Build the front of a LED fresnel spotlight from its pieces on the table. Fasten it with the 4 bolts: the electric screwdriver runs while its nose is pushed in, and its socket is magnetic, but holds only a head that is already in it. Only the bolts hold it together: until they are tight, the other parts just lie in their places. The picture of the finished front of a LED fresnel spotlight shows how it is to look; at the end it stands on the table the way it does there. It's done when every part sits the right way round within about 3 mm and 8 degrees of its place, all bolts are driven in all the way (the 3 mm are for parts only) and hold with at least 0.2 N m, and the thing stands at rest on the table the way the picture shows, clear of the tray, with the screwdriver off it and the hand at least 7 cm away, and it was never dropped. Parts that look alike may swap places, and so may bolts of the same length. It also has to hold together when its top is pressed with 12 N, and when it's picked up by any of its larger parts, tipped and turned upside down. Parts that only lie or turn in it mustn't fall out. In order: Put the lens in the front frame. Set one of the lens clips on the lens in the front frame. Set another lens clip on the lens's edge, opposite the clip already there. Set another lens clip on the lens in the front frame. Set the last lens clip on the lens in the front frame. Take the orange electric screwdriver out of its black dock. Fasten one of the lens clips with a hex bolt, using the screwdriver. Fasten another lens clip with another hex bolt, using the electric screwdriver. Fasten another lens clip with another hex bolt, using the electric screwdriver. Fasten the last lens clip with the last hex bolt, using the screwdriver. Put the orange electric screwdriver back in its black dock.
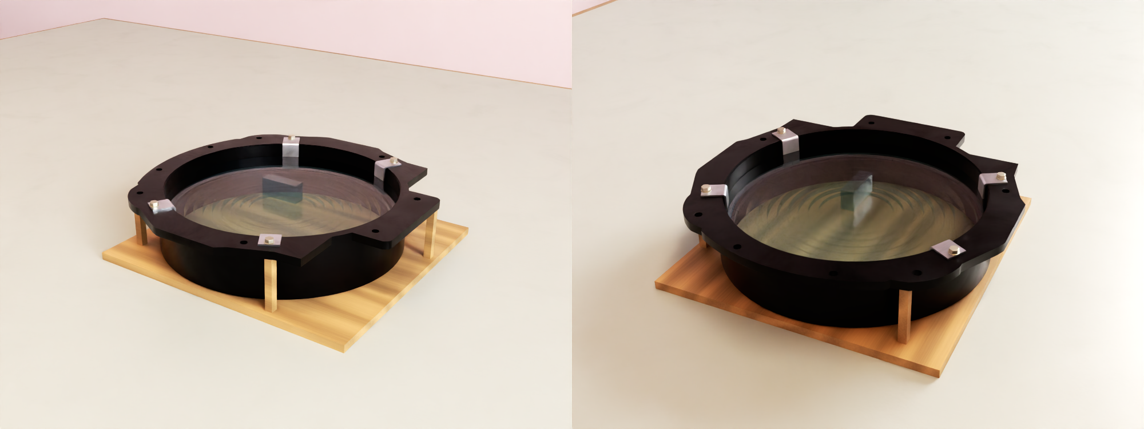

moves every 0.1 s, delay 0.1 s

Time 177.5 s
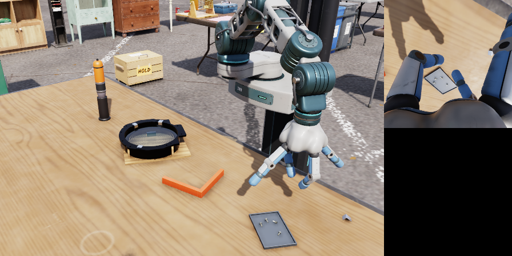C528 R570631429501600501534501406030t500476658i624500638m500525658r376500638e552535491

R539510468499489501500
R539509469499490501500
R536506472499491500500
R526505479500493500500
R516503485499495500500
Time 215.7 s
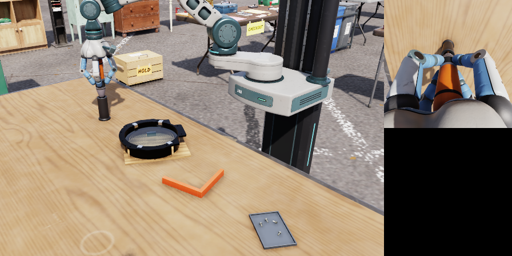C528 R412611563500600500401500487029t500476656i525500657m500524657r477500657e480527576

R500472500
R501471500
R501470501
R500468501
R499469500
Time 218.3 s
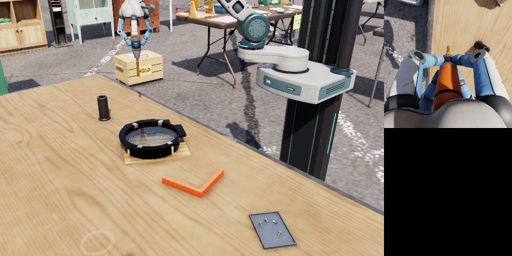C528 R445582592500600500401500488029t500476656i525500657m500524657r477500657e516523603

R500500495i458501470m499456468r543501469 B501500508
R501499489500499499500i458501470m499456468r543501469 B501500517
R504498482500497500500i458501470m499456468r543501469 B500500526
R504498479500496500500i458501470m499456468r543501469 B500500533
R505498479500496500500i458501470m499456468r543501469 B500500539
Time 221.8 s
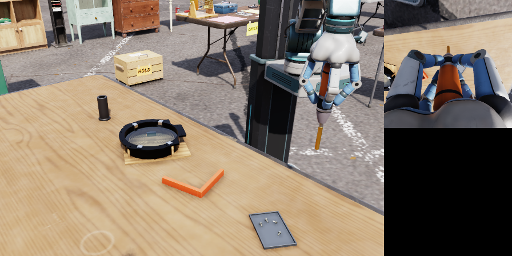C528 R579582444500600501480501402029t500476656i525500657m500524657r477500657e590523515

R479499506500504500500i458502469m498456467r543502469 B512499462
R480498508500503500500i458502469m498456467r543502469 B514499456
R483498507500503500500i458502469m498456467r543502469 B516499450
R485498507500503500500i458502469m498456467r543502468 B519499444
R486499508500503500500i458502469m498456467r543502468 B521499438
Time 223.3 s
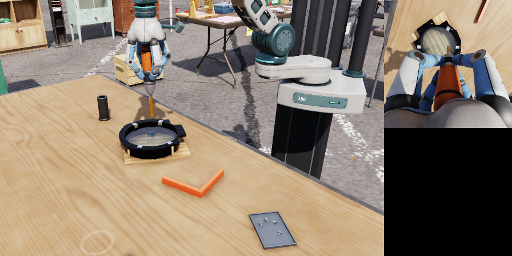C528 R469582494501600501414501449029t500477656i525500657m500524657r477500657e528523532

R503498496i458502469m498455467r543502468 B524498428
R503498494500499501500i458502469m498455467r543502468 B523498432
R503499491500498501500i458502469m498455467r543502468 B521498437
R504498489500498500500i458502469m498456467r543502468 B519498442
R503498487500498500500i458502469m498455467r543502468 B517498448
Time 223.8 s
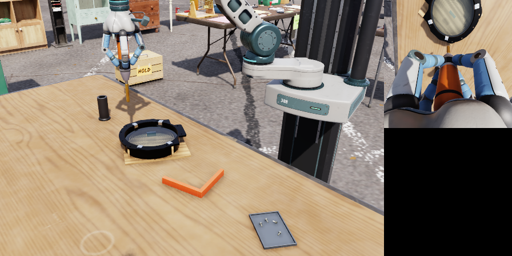C528 R443583527500600500403500477028t500477656i525500657m500524657r477500657e513523544

R503499485500497500500i458502469m498455467r543502468 B515498455
R503499484500497500500i458502469m498455467r543502468e500502496 B512499462
R503498483500497500500i458502469m498455467r543502468 B510499468
R503498484500497500500i458502469m498455467r543502468 B508499474
R502498482500497500500i458502469m498455467r543502468 B505499482
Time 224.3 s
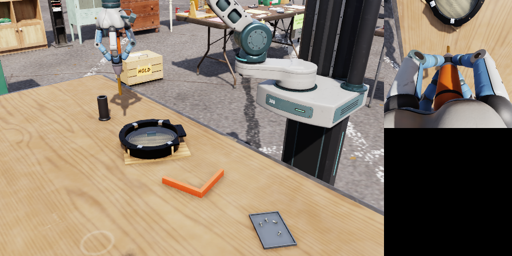C528 R435583540501600500401501488028t500477656i525500657m500524657r477500657e506524551

R502498480500497500500i458502469m498455467r543502468 B503499491
R503498480500496500500i458502469m498455467r543502469
R503499483i458502469m498455466r543502468
R502499488500498500500i458502469m498455466r543502468
R501498495i458502469m498455466r543502468
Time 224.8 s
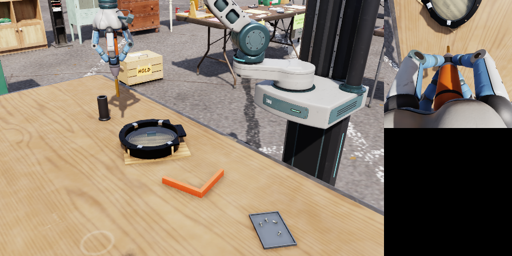C528 R434583536501600500401501486028t500477656i525500657m500524657r477500657e504524548

R500498498i458502469m498455466r543502468
Ri458502469m498455466r543502468
Ri458502469m498455466r543502468
R501499499i458502469m498455467r543502468
Ri458502469m498455466r543502468
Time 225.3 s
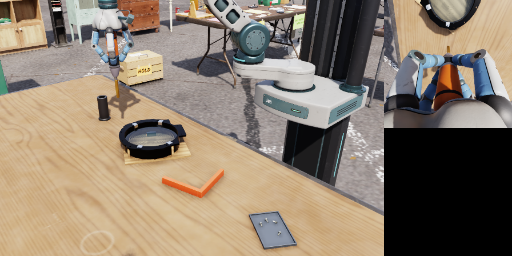C528 R434582534501600500401501485028t500477656i525500657m500524657r477500657e504524548

Rt500525486i458502469m498455466r543502468
Ri458503469m498455466r543503468 B500500500
Ri458503469m498455466r543503468
Ri458503469m498455466r543503468
Ri458503469m498455466r543503468
R503499497500499500500i458503469m498455466r543503468
R511501486500496500500i458503469m498455466r544503468
R520503475500493500500i458503469m498455466r544503468
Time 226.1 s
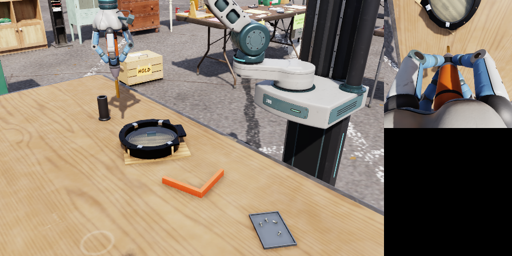C528 R434583534501600500401501485028t500477656i525500657m500524657r477500657e505523548

R527504465500491500500i458503469m498455466r544503468
R531504460500490500500i458503469m498455466r543503468
R533504458500489500500i458503469m498455466r543503468
R533504458500489500500i458503469m498455466r543503468
R532503459499489500500i458503469m498455466r544503468
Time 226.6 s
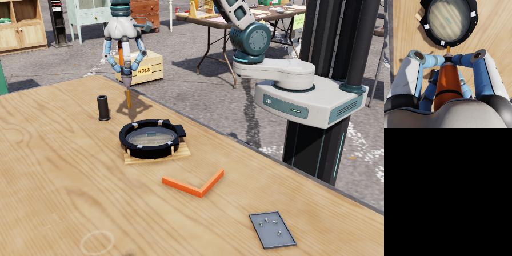C528 R447586518501600501404501471028t500477656i525500657m500524657r477500657e515516542

R532503460499489500500i458503469m498455466r544503468e515495491
R533504460500489499500i458503469m498455466r544503468
R534506460500490499500i458503469m498455466r543503468
R532506458499489500500i458503469m498455466r543503468
R531505459499489500500i458503469m498455466r544503468
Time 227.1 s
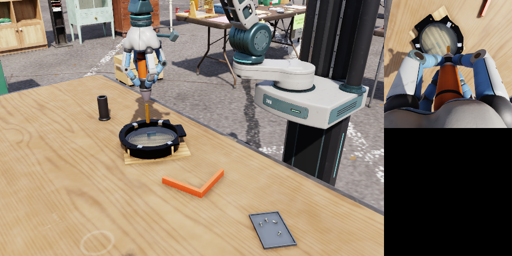C528 R467589493500600501413501450028t500477656i525500657m500524657r477500657e524513536

R531504459500490500500i458503469m498455466r544503468
R531505458500489500500i458503469m498455466r544503468
R530505458500489499500i458503469m498455466r544503468
R530505459500489499500i458503469m498455466r544503468
R530505459499489500500i458503469m498455466r544503468
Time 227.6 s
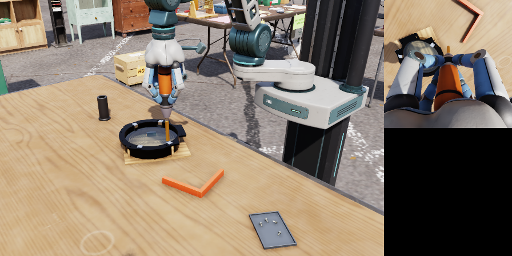C528 R482592473500600501424500435028t500477656i525500657m500524657r477500657e529512525

R532505459499489500500i458503469m498455466r544503468
R532504460500489500500i458503469m498455466r544503468e506507477
R532504460500489500500i458503469m498455466r544503468
R532505460499490500500i458503469m498455466r544503468
R532505459499490500500i458503469m498455466r544503468
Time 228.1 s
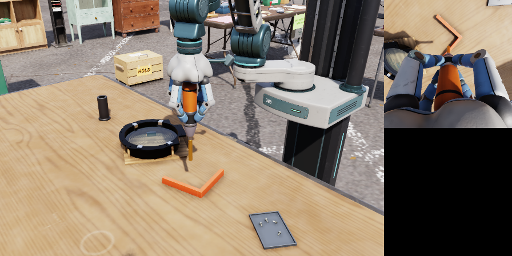C528 R501596449500600501441501420028t500477656i525500657m500524657r477500657e533515511

R531505459500489500500i458503469m498455466r544503468
R531505460500489500500i458503469m498455466r544503468
R532505459499489500500i458503469m498455466r544503468
R534505459499489500500t499524487i458503469m498455466r544503468
R533505460500489500500i458503469m498455466r544503468
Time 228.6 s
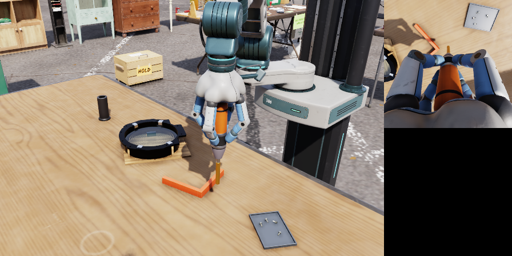C528 R518600427500600501458501409028t500477656i525500657m500524657r477500657e539520494

R532504460500489500500i458503469m498455466r544503468
R530504461499490500500i458503469m498455466r544503468
R527504466499491500500i458503469m498455466r544503468
R520503475499493501500i458503469m498455466r544503468e511515479
R512501484499496501500i458503469m498455466r544503468
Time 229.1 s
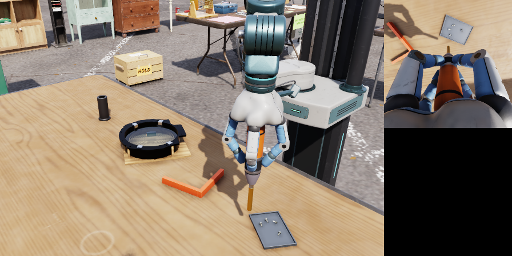C528 R534602408501600501475501403028t500477656i525500657m500524657r477500657e547528476

R505499494i458503468m498455465r544503467
R501499499i458503468m498455465r544503467
Ri458503468m498455465r544503467
Ri458503468m498455465r544503467
Ri458503468m498455465r544503467
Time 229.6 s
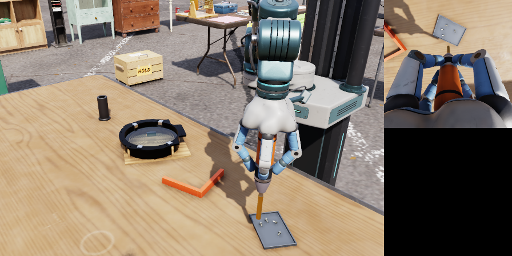C528 R538604402500600500480500402028t500477656i525500657m500524657r477500657e549531473

Ri458503468m498455465r544503467
Ri458503468m498455465r544503467
Ri458503468m498455465r544503467
Ri458503468m498455465r544503467
Ri458503468m498455465r544503467
Ri458503468m498455465r544503467
Ri458503468m498455465r544503467
Ri458503468m498454465r544503467
Ri458503468m498454465r544503467
Ri458503468m498454465r544503467
Ri458503468m498455465r544503467
Ri458503468m498455465r544503467
Ri458503468m498455465r544503467
Ri458503468m498454465r544503467
Ri458503468m498454465r544503467
Ri458503468m498455465r544503467
Ri458503468m498455465r544503467
Ri458503468m498455465r544503467
Ri458503468m498454464r544503467
Ri458503468m498454464r544503467
Ri458503468m498455465r544503467
Ri458503468m498455465r544503467
Ri458503468m498455465r544503467
Rt499523488i458503468m498454465r544503467
Ri458503468m498454465r544503467
Ri458503468m498454465r544503467
Ri458503468m498455465r544503467
Ri458503468m498455465r544503467
Ri458503468m498454465r544503467
Ri458503468m498454465r544503467
Ri458504468m498455465r544503467
Ri458504468m498455465r544503467
Ri458504468m498454465r544503467
Ri458504468m498454465r544504467
Ri458504468m498455465r544504467
Ri458504468m497455465r544504467
Ri458504468m497454465r544504467
Ri458504468m497454465r544504467
Rt499523488i458504468m497455465r544504467
Rt499523488i458504468m497455465r544504467
Rt499523488i458504468m497454465r544504467
Rt499523488i458504468m497454464r544504467
R501498501500501500500t499523488i458504468m497455465r544504467
R503500501500508500500t499523488i458504468m497455465r544504467
R506503502500517500500t499523488i458504468m497455465r544504467
R509505504500525500500t499523488i458504468m497454465r544504467
R510505504500529499500t499523488i458504468m497454465r544504467
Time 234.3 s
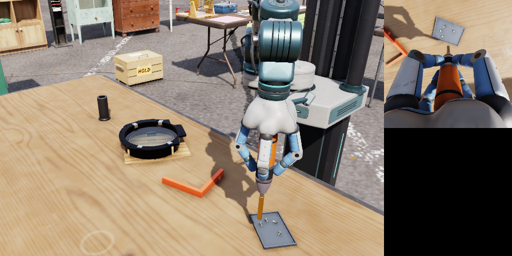C528 R539604402500600500467500405028t500477656i525500657m500524657r477500657e549530473

R510505504500531499500t499523488i458504468m497455465r544504467
R509506504500531500500t499523488i458504468m497455465r544504467
R510506504500531500500t499523488i458504468m497454465r544504467
R511505504500531500500t499523488i458504468m497454464r544504467
R511505504500530500500t499523488i458504468m497454465r544504467
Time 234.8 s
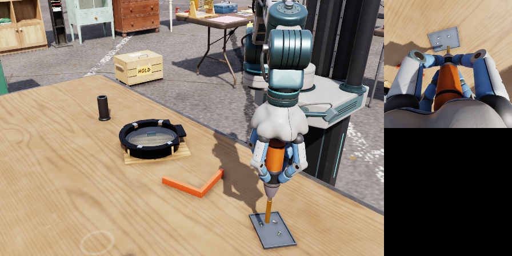C528 R545609404500600501421500438028t500477656i525500657m500524657r477500657e551528474

R510504504500528500500t499523488i458504468m497455465r544504467
R507503503500522500500i458504468m497455465r544504467
R504502502500515500500i458504468m497454464r544504466
R502500501500507500500i458504468m497454464r544504467
Ri458504468m497455465r544504467
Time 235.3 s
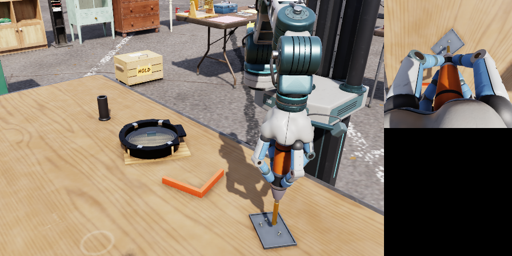C528 R549611406500600501403500477028t500477656i525500657m500524657r477500657e554527475

R500498500i458504468m497455465r544504467
Ri458504468m497454465r544504467
Ri458504468m497454464r544504467
Ri458504468m497454465r544504467
Rt499522489i458504468m497455465r544504467
Rt499522489i458504468m497455465r544504467
Ri458504468m497454464r544504466
Ri458504468m497454464r544504467
Ri458504468m497454465r544504467
Ri458504468m497455465r544504467
Ri458504468m497454465r544504467
Ri458504468m497454464r544504466
Ri458504468m497454465r544504467
Ri458504468m497455465r544504467
Rt499522489i458504468m497455465r544504467
Ri458504468m497454464r544504466
Ri458504468m497454464r544504466
Rt499522489i458504468m497454465r544504467
Rt499522489i458504468m497455465r544504467
Rt499522489i458504468m497455465r544504467
Ri458504468m497454464r544504466
Ri458504468m497454464r544504466
Rt499522489i458504468m497454465r544504467
Rt499522489i458504468m497455465r544504467
Rt499522489i458504468m497455465r544504467
Rt499522489i458504468m497454465r544504467
Ri458504468m497454464r544504466
Rt499522489i458504468m497454465r544504467
Rt499522489i458504468m497455465r544504467
Rt499522489i458504468m497455465r544504467
Rt499522489i458504468m497454465r544504467
Ri458504468m497454464r544504466
Rt499522489i458504468m497454465r544504467
Rt499522489i458504468m497455465r544504467
Rt499522489i458504468m497455465r544504467
Rt499522489i458504468m497454465r544504467
Rt499522489i458504468m497454464r544504466
Rt499522489i458504468m497454465r544504467
Rt499522489i458504468m497455465r544504467
Rt499522489i458504468m497455465r544504467
Rt499522489i458504468m497454465r544504467
Rt499522489i458504468m497454464r544504466
Rt499522489i458504468m497454465r544504467
R501499499t499522489i458504468m497455465r544504467
R504501497t499522489i458504468m497455465r544504467
R507503495t499522489i458504468m497454465r544504467
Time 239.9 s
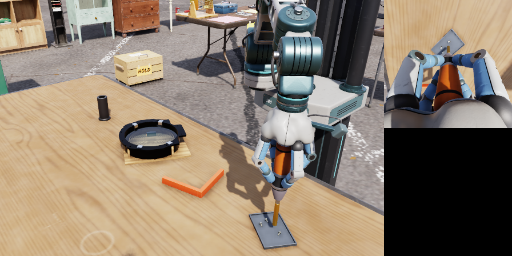C528 R550612405500600501402500480028t500477657i525500657m500524657r477500657e554527475

R507504494t499522489i458504468m497454464r544504466
R505504496t499522489i458504468m497454465r544504467
R502504498t499522489i458504468m497455465r544504467
R501503500t499522489i458504468m497455465r544504467
R500502500t499522489i458504468m497454464r544504466
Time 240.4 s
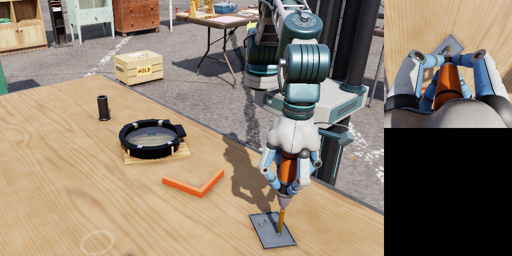C528 R552615403500600501402500480028t500477657i525500657m500524657r477500657e555528472

R500501501t499522489i458504468m497454464r544504466
R500501501t499522489i458504468m497454465r544504467
Rt499522489i458504468m497455465r544504467
R500501500500498500500t499522489i458504468m497455465r544504467
R500501500500495500500t499522489i458504468m497455465r544504467
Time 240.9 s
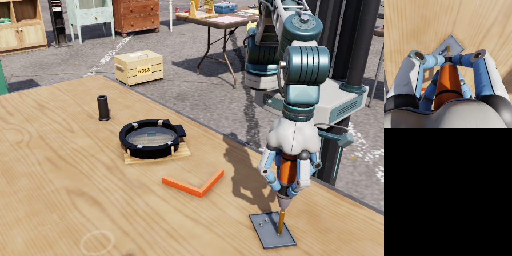C528 R552615403500600500402500480028t500477657i525500656m500524657r477500657e555529472

R500501500500490500500t499522489i458504468m497455465r544504468
R499500499500486500500t499522489i458504468m497455465r544504467
R498500497500486500500t499522489i458504468m497455465r544504467
R497500496500489500500t499522489i458504468m497454464r544504467e497507498
R496500494t499522489i458504468m497454464r544504468
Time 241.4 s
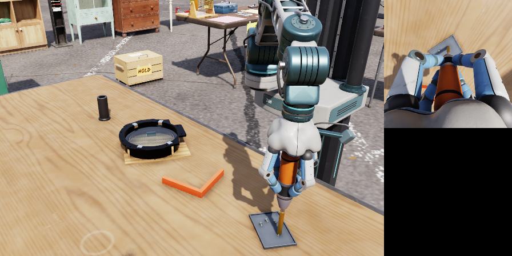C528 R552615402500600501408500460028t500477657i525500656m500524657r477500657e555529471

R495500493499498500500t499522489i458504468m497454464r544504467
R494500492t499522489i458504468m497455465r544504467
R494500492500500500500t499521489i458504468m497455465r544504467
R494499491t499521489i458504468m497454464r544504467
R495499491500501500500t499521489i458504468m497454464r544504467
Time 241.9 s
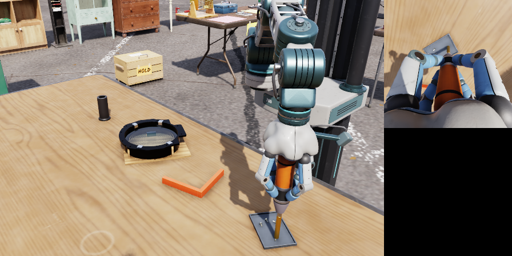C528 R549615399500600501410501457028t500477656i525500656m500524657r477500657e554533469

R496500493499503500500t499521489i458504468m497454464r544504467
R496500495499508500500t499521489i458504468m497455465r544504467
R497500496500516500500t499521489i458504468m497455465r544505468
R498500497500524501500t499521489i458504468m497454464r544505467
R499500499500529501500t499521489i458505468m497454464r544505467
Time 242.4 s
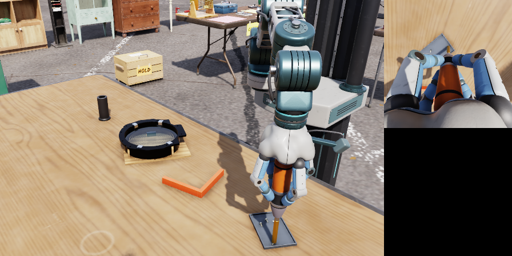C528 R547615395501600501403501474028t500477656i525500656m500524657r477500657e553535465

R500500501499532500500t499521489i458505468m497454464r544505467
R500500501499532500500t499521489i458505468m497455465r544505467
R500500500500528500500t499521489i458505468m497455465r544505467
R499500499500521500500t499521489i458505468m497454464r544505467
R497500499500513500500t499521489i458505468m497454464r544505467
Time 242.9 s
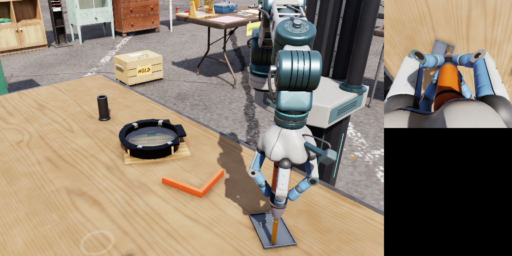C528 R547615395500600500404500529028t500477656i525500656m500524657r477500657e554533465

R496500499500506500500t499521489i458505468m497454464r544505467
R496500498t499521489i458505468m497455464r544505467
R496500498t499521489i458505468m497455465r544505468
Rt499521489i458505468m497455465r543505468
R499499499t499521489i458505468m497455465r544505468
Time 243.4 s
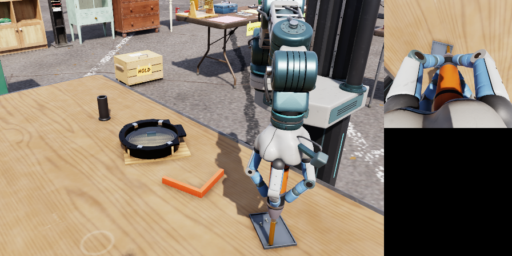C528 R545615394501600500407501537028t500477656i525500656m500524657r477500657e554534464

R499497500500500501500t499521489i458505468m497454464r544505467
R499494501t499521489i458505468m497454465r544505467
R500491503t499521489i458505468m497455465r544505466
R498490506t499521489i458505468m497455465r544505467
R497492508t499521489i458505468m497455465r544505467
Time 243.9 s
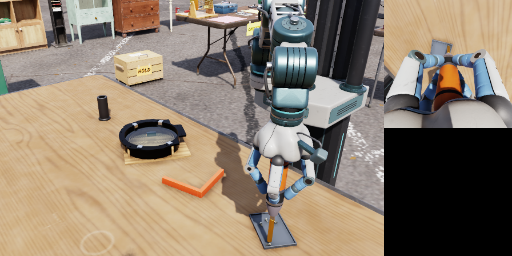C528 R545614395500600500407500537028t500477656i525500656m500524657r477500657e554533465

R496494507t499521489i458505468m497454464r544505467
R498495505t499521489i458505468m497454464r544505467
Rt499521489i458505468m497455465r544505467
Rt499521489i458505468m497455465r544505467
Rt499521489i458505468m497455465r544505467
Ri458505468m497454465r544505467
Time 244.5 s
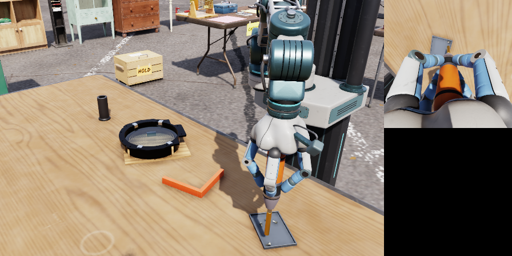C528 R543611398500600500407500537028t500477656i525500656m500524657r477500657e553531468

Rt499521490i458505468m497454465r544505467
Rt499521490i458505468m497455465r544505467
Ri458505468m497455465r544505467
Rt499521489i458505468m497454464r544505466
Rt499521489i458505468m497454464r544505466
Rt499521489i458505468m497455465r544505467
Rt499521489i458505468m497455465r544505467
Rt499521489i458505468m497455465r544505467
Rt499521489i458505468m497454464r544505466
Rt499521489i458505468m497454464r544505466
Rt499521489i458505468m497455465r544505467
Rt499521489i458505468m497455465r544505467
Rt499521489i458505468m497455465r544505467
Ri458505468m497454465r544505467
Ri458505468m497454465r544505467
Ri458505468m497455465r544505467
Ri458505468m497455465r544505467
Rt499521490i458505468m497455465r544505467
Rt499521490i458505468m497454465r544505467
Rt499521489i458505468m497454464r544505466
Rt499521489i458505468m497455465r544505467
Rt499521489i458505468m497455465r544505467
Rt499521489i458505468m497455465r544505467
Rt499521489i458505468m497454464r544505466
Rt499521490i458505468m497454465r544505467
Rt499521489i458505468m496455465r544505467
Rt499521489i458505468m496455465r544505467
Rt499521489i458505468m496455465r544505467
Rt499521490i458505468m496454465r544505467
Rt499521490i458505468m496454465r544505467
Rt499521490i458505468m496455465r544505467
Rt499521489i458505468m496455465r544505466
Rt499521489i458505468m496455465r544505466
Rt499521489i458505468m496454465r544505467
Rt499521489i458505468m496454465r544505467
Rt499521489i458505468m496455465r544505467
Rt499521489i458505468m496455465r544505466
R500500498t499521490i458505468m496455465r544505467
R502502494t499521489i458505468m496455465r544505467
R503504492t499521489i458505468m496454465r544505467
R503505493t499521489i458505468m496454465r544505467
R501504496t499521490i458505468m496455465r544505467
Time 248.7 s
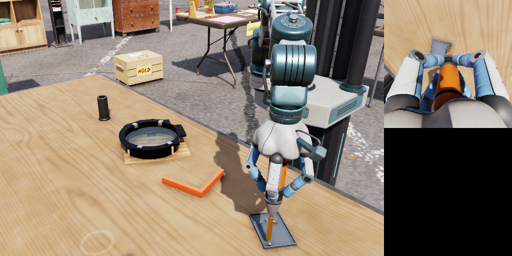C528 R544613395500600501407500537028t500477657i525500656m500524657r477500657e554532465

R500503499t499521489i458505468m496455465r544505466e499506499
R500502500t499521489i458505468m496455465r544505467
R500501501t499521489i458505468m496454465r544505467
R500500500t499521490i458505468m496454465r544505467
Rt499521489i458505468m496455465r544505467
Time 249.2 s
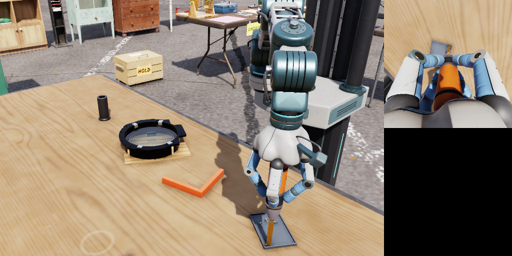C528 R545615394500600500407500537028t500477657i525500656m500524657r477500657e554535464

R500500500t499521489i458505468m496455465r544505467
Rt499521489i458505468m496455465r544505467
R501500501t499521489i458505468m496455465r544505467
R502500501500499500500t499521489i458505468m496455465r544505467
R503500501500495500500t499521490i458505468m496455466r544505467
R503500501500489500500t499521490i458505468m496455466r544505467
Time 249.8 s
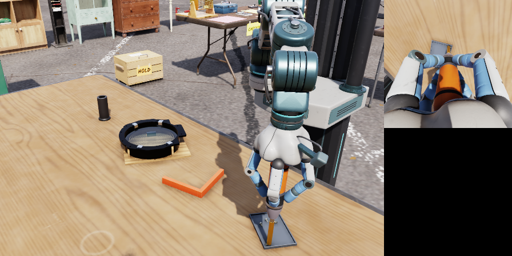C528 R545615394500600500406500535028t500477657i525500656m500524657r477500657e554535464

R501500500500482499500t499521489i458505468m496455465r544505467
R500500500500476499500t499521489i458505468m496455465r544505467
R499500500500478500500t499521489i458505468m496455465r544505467
R499500500500485500500t499521489i458505468m496455465r544505467
R498500499500492500500t499521489i458505468m496455465r544505467
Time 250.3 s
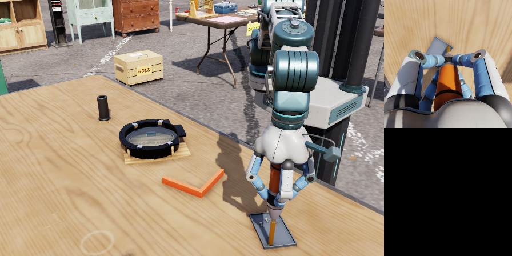C528 R545615394500600500400500501028t500477657i525500656m500524657r477500657e554535465

R497500499500496500500t499521489i458505468m496455465r544505467
R498500499500497500500t499521490i458505468m496455465r544505468
R499500499500496500500t499521489i458505468m496454464r544505467
R500500500500496500500t499521489i458505468m496455465r544505467
Rt499521489i458505468m496455465r544505467
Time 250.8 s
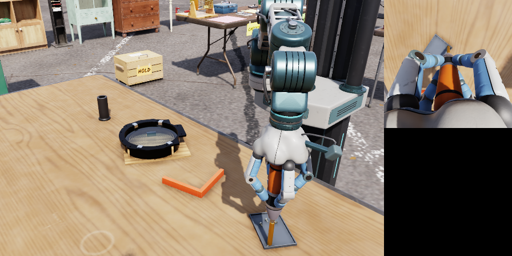C528 R545615394500600500400500492028t500477657i525500656m500524657r477500657e553536464

R500499500500499500500t499521489i458505468m496455465r544505467
R499497500t499521489i458505468m496455465r544505467
R499495501t499521489i458505468m496455465r544505467
R498493502t499521490i458505468m496455465r544505467
R496491504t499521490i458505468m496455465r544505467
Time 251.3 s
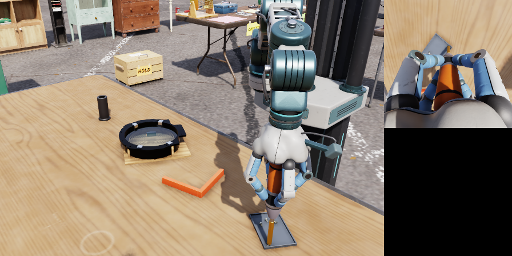C528 R544614394501600501400501491028t500477657i525500656m500524657r477500657e553535464

R494491505t499521489i458505468m496455465r544505467
R494492505t499521489i458505468m496454465r544505467
R495494504t499521490i458505468m496454465r544505467
R497496502t499521489i458505468m496455465r544505467
Rt499521489i458505468m496455465r544505467
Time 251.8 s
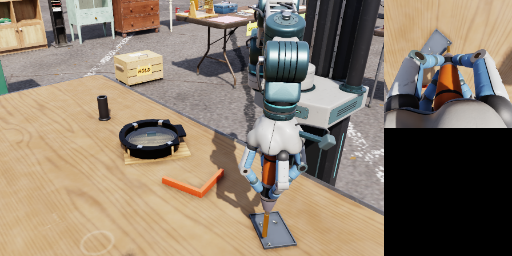C528 R541611396501600500400501491028t500477657i525500656m500524657r477500657e552533467

Rt499521489i458505468m496455465r544505467
Rt499521489i458505468m496455465r544505467
Rt499521489i458505468m496455465r544505467
Rt499521489i458505468m496455465r544505467
Rt499521489i458505468m496455465r544505467
Rt499521489i458505468m496455465r544505467
Rt499521489i458505468m496455465r544505467
Rt499521489i458505468m496455465r544505467
Rt499521489i458505468m496455465r544505467
Rt499521489i458505468m496455465r544505467
Rt499521489i458505468m496455465r544505467
Rt499521489i458505468m496455465r544505467
Rt499521489i458505468m496455465r544505467
Rt499521489i458505468m496455465r544505467
Rt499521489i458505468m496455465r544505467
Rt499521489i458505468m496455465r544505467
Rt499521489i458505468m496455465r544505467
Rt499521489i458505468m496455465r544505467
Rt499521489i458505468m496455465r544505467
Rt499521489i458505468m496455465r544505467
Rt499521489i458505468m496455465r544505467
Rt499521489i458505468m496455465r544505467
Rt499521489i458505468m496455465r544505467
Rt499521489i458505468m496455465r544505467
Rt499521489i458505468m496455465r544505467
Rt499521489i458505468m496455465r544505467
Rt499521489i458505468m496455465r544505467
Rt499521489i458505468m496455465r544505467
Rt499521489i458505468m496455465r544505467
Rt499521489i458505468m496455465r544505467
Rt499521489i458505468m496455465r544505467
Rt499521489i458505468m496455465r544505467
Rt499521489i458505468m496455465r544505467
Rt499521489i458505468m496455465r544505467
Rt499521489i458505468m496455465r544505467
Rt499521489i458505468m496455465r544505467
Rt499521489i458506468m496455465r544505467
Rt499521489i458506468m496455465r544505467
Rt499521489i458506468m496455465r544505467
Rt499521489i458506468m496455465r544505467
R502499501499501501500t499521489i458506468m496455465r544506467
R511499504497504506500t499521489i458506468m496455465r544506467
R520499509494508510500t499520490i459506468m496455465r544506467
R527500513490512513500t499520490i459506469m496455466r544506467
